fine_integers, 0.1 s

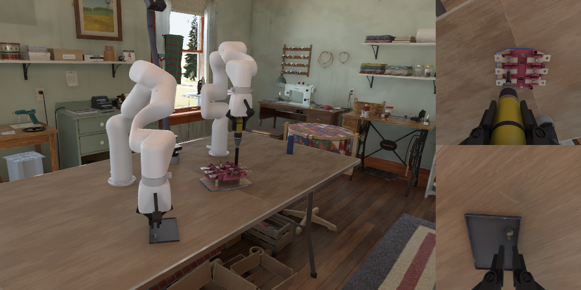R 543 -489 820, -13 8 -99, -52 -85 0, 12. L 416 71 1038, -5 2 -100, -38 -92 0, 36. Camera 1310 -1024 1345, -66 70 -28, 72 69 3
54272,-48908,81964,-29724,8359,2241,1200,41597,7132,103778,-30708,6105,857,3574

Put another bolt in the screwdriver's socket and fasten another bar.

54269,-48911,81965,-29724,8356,2242,1200,41588,7143,103485,-30712,6106,845,2015
